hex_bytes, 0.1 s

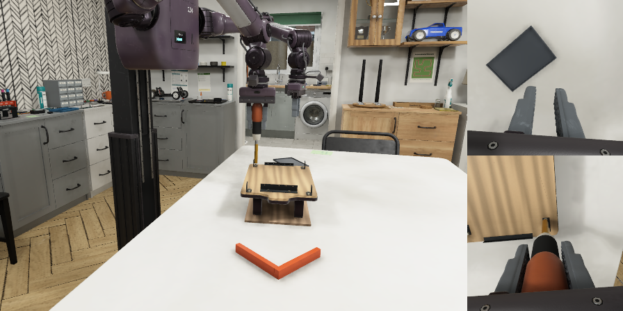R 75 173 1068, 0 100 -1, -99 0 14, 34. L 249 169 1349, -1 100 0, -41 0 -91, 20. Base. Camera 395, 0 25 97, 100 -1 0

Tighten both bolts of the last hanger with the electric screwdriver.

803801812800800800FEE800800800800800800D22800800800
